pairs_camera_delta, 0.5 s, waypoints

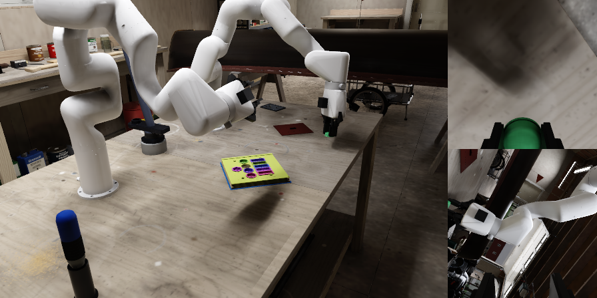R 77 -157 1013, 53 -35 77, -46 -88 -8, 47. L 403 -76 1345, -3 96 27, 25 27 -93, 31. Camera 555, -4 -92 -39

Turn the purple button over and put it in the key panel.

R: position x=+0 y=+0 z=+0 | L: position x=-107 y=-53 z=-98 rotation rx=-27.6 ry=-11.5 rz=+17.2 grip=-6
